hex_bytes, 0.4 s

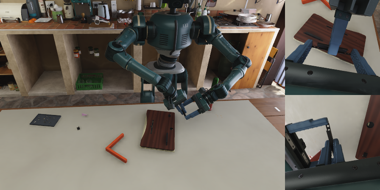R 235 646 823, 58 82 5, -81 58 -8, 7. L 245 645 823, -82 57 -8, -9 0 100, 93. Base. Camera 1543, 1 55 83, 100 -2 0

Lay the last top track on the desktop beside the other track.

800800800800800800F587FB80780280080080005A800800800
